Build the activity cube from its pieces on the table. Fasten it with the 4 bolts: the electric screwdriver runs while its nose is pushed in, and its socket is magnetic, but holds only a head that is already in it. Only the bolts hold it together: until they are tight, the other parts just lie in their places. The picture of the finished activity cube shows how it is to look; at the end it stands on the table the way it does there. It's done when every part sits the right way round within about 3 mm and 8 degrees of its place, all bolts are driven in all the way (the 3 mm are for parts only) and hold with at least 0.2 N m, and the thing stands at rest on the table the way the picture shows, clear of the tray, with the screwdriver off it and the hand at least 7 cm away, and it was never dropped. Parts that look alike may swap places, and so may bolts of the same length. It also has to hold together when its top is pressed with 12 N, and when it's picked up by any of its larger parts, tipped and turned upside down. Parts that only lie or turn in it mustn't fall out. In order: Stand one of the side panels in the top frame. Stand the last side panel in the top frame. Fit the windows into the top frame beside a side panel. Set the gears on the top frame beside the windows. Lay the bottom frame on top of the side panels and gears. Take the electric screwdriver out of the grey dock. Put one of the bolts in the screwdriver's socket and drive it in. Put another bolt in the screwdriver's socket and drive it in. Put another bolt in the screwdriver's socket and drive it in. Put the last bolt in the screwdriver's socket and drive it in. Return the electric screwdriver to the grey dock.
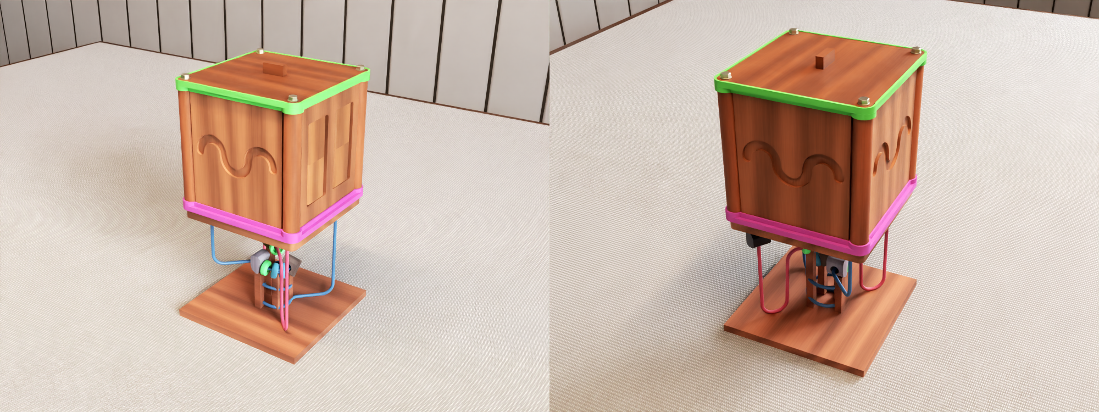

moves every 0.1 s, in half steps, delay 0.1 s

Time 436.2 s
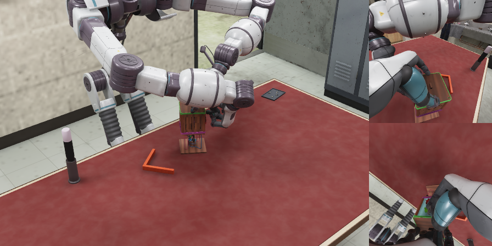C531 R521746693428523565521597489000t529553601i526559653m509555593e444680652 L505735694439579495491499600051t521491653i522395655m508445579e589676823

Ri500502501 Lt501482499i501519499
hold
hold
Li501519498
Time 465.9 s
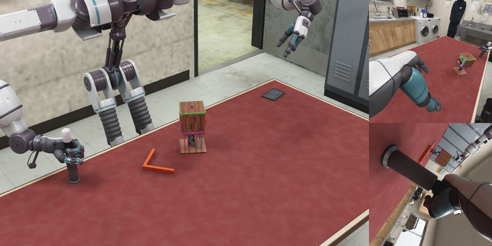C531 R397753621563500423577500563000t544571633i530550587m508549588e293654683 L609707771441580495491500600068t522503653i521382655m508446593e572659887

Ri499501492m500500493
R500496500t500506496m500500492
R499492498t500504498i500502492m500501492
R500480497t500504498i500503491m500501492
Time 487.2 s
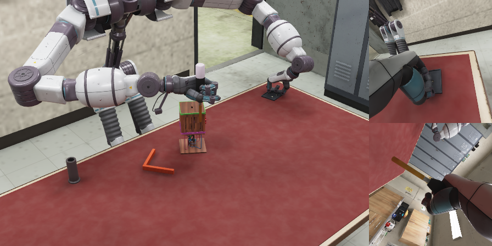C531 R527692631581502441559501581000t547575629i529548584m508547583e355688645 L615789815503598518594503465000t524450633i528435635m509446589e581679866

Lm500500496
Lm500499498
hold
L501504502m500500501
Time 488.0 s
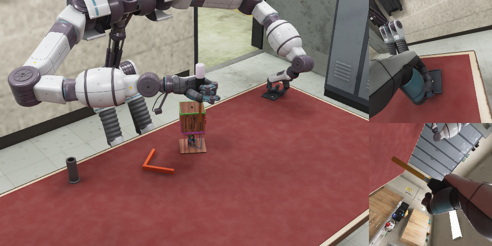C531 R527692631581502441559501581000t547575629i529548584m508547583e355688645 L615789815503598518594503465000t524451633i528435635m509446585e581679866

L500492500
L500488500
L499484498
L498480494
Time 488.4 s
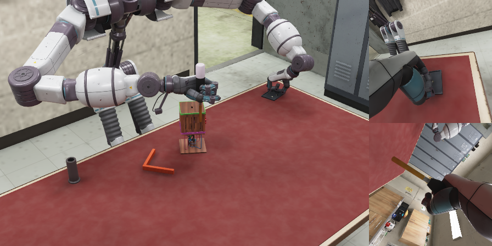C531 R527692631581502441559501581000t547575629i529548584m508547583e355688645 L615786815503598518594503465000t524451633i528435635m509446586e580678867

L496478491
L496482488
L496488488
L497494492
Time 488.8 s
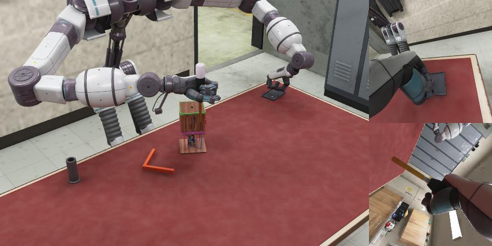C531 R527692631581502441559501581000t547575629i529548584m508547583e355688645 L614783813503598518594503465000t524451633i528435635m509446586e580677867

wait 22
Lt501497499
hold
hold
Li501503498
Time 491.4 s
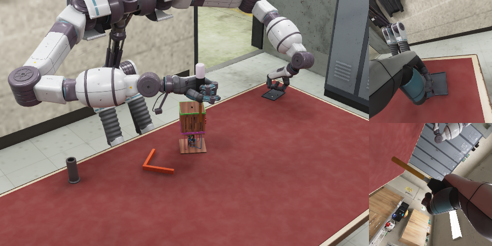C531 R527692631581502441559501581000t547575629i529548584m508547583e355688645 L614783812503598518594503465000t524451633i528435636m509446586e581677867

hold
Ri500507489
hold
hold
hold
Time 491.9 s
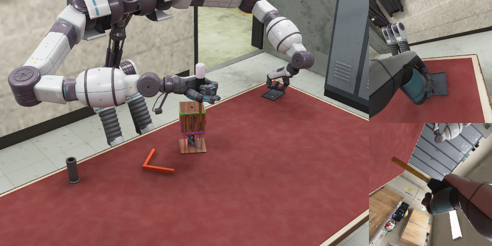C531 R527692631581502441559501581000t547575629i529548584m508548583e355688645 L614783812503598518594503465000t525451633i528435635m509446586e581677867

hold
Ri501506489
hold
hold
Lt500497498
hold
hold
hold
hold
Ri501506489
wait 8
L499496498t501496499
L498488497
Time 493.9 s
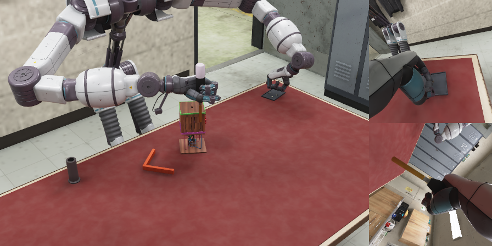C531 R527692631581502441559501581000t547575629i529548584m508548583e355688645 L614783812503598518594503465000t524451633i528435635m509446586e581677867

L493474490499498498500
L486460478499494498500
L478446462498486497500
Ri502506489 L469436443496476495500
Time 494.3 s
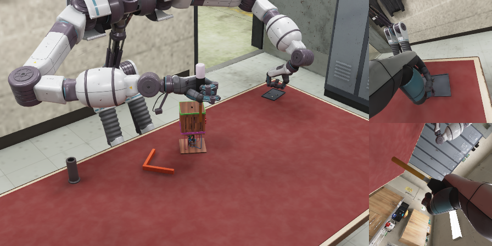C531 R527692631581502441559501581000t547575629i529548584m508548583e355688645 L612776809504598518595502468000t525450633i528435636m509446586e580675869

L464432432494470495500
L460436428493468497500
L458440424494468499500
L457444420496466501500e505486494
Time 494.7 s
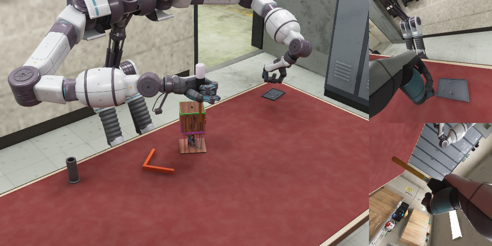C531 R527692631581502441559501581000t548575629i530548584m508547583e355688645 L605764797505599515599498486000t525450633i528435636m509446586e580672871

Ri501506489 L455448417495466504500
L455452414495464506500
L455454414496464508500
L454458415497464510500
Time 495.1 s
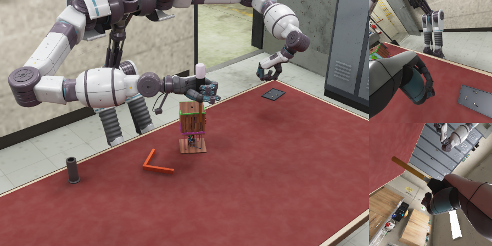C531 R527692631581502441559501581000t548575629i530548584m508547583e355689645 L596753780500599514599498511000t525450633i528435636m509446586e581671868

Ri500507489 L454462415498464511500
L453468413499462513500
L455470414498464514500e509502474
L458474417499464516500
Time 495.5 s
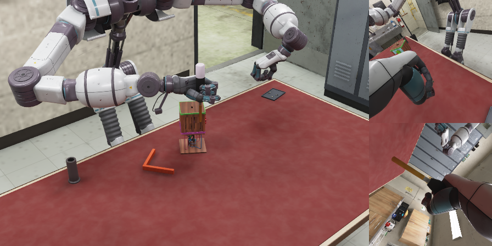C531 R527692631581502441559501581000t547575629i529548584m508548583e355689645 L585745762490599513593504536000t525450633i528435636m509446586e583672863

L459478419500464517500
L457484420501466519500
L459486419501468519500
L457488420502468520500e508512470
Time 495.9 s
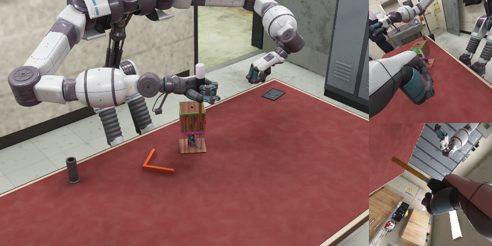C531 R527692631581502441559501581000t547575629i529548584m508548583e355688645 L575739745476597510580514558000t525450633i528435636m509446586e585674857

L458492422502468520500
Ri501506489 L460494423504468522500
L460498423503468525500
L461502425503470525500e504518468
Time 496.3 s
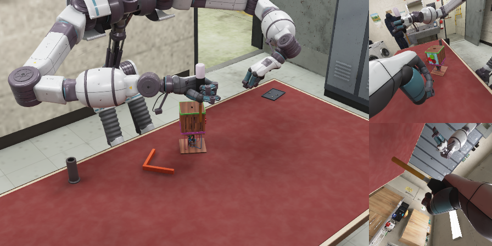C531 R527692631581502441559501581000t547575629i529548584m508548583e355688645 L566737728460592507562521575000t525450633i528435636m509446586e586677850

L462504426505470524500
L462504426506470525500
L460510430506472525500
L460510428504474526500e500528466
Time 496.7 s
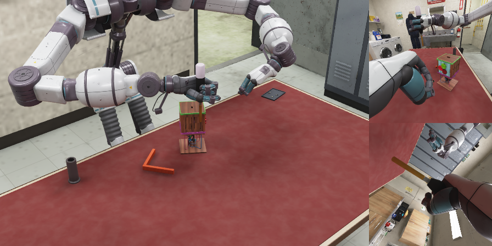C531 R527692631581502441559501581000t547575629i529548584m508548583e355688645 L557737713444583501541526587000t525450633i528435636m509446586e587682842

L461512429505474528500
L461516429508474529500
L463518431508474529500
L463520431508476529500
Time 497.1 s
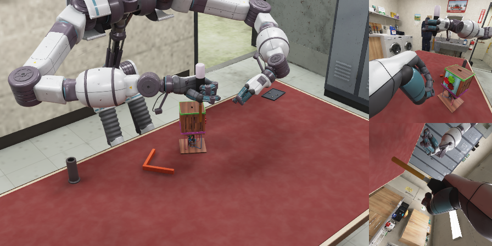C531 R527692631581502441559501581000t547575629i529548584m508548583e355688645 L547738697429570495519527594000t525450633i528435636m509446586e586688834

L462522434508476529500e484556464
L462524434507476530500e478570466
L462526436508478531500e472578468
L462528436509478530500e468580469
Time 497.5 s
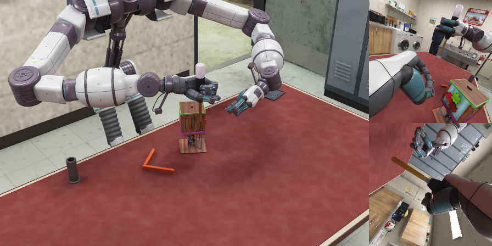C531 R527692631581502441559501581000t547575629i529548584m508548583e355688645 L539741683417555486498522598000t525450633i528435636m509446586e583699826

L462528436509478530500
L460530438508480531500e461574466
L458532439509480533500t501497498
L460534440511480532500e457570467
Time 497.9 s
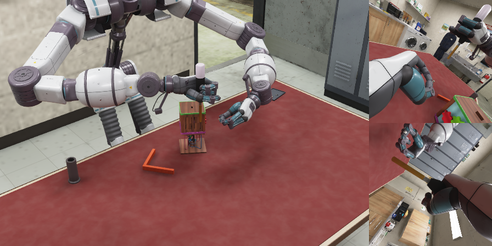C531 R527692631581502441559501581000t547575629i529548584m508548583e355688645 L531746669410536478481512597000t525450633i528435636m509446586e577714819

L462532441511480532500
L459536443509482533500
Ri502506489 L459536443509482533500e445570465
L458538444511482532500
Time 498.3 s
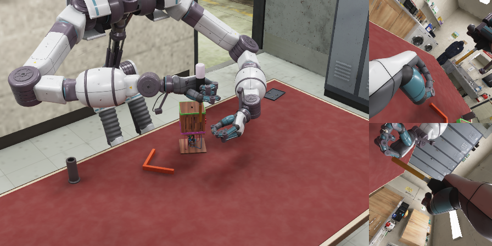C531 R527692631581502441559501581000t547575629i529548584m508548583e355688645 L522751657407517468468498595000t525450633i528435635m509446586e568727811

L460534448510486527500
Rm500507489 L462526454506490518500
L467522465503494510500
Ri501506489 L475514476501496504500
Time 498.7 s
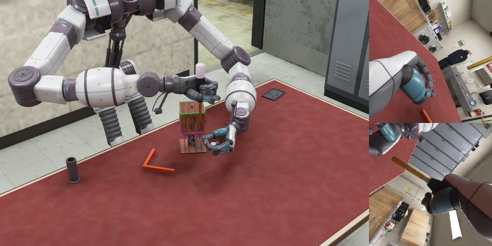C531 R527692631581502441559501581000t548575629i530548584m508547583e355688645 L514757646408501461461485591000t525450633i528435635m509446586e558738804

L488506487
L495502496
hold
Ri500507489 L498500501
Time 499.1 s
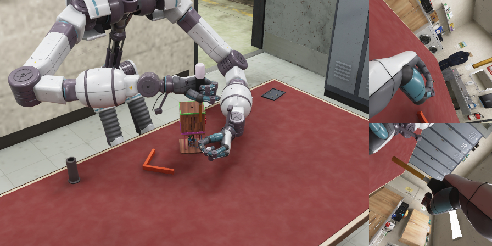C531 R527692631581502441559501581000t548575629i530548584m508547583e355688645 L511759642409499459460484590000t525450633i528435635m509446586e555740801

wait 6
Rm500508490
hold
Ri501506489
hold
hold
hold
hold
hold
Rm501508490
hold
Li500503499
Ri501506489
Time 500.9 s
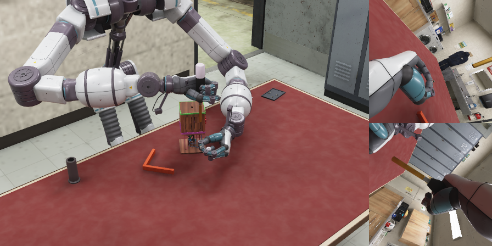C531 R527692631581502441559501581000t547575629i529548584m508548583e355688645 L511759642409499459460484590000t525450633i528435635m509446586e555740801

hold
Lt501496498
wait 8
Rm500508489
hold
hold
L500498500
L500490500
L500476500
L500456500
L501442502
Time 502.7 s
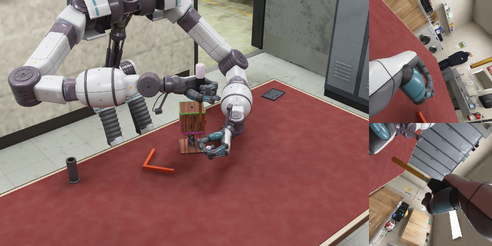C531 R527692631581502441559501581000t547575629i529548584m508548583e355688645 L510757642409499459460484590000t525450633i528435636m509446586e556739801

R500498500501502502500 L501434502500498500500
L501434502
L501434502e542446500
R497498500 L498438501
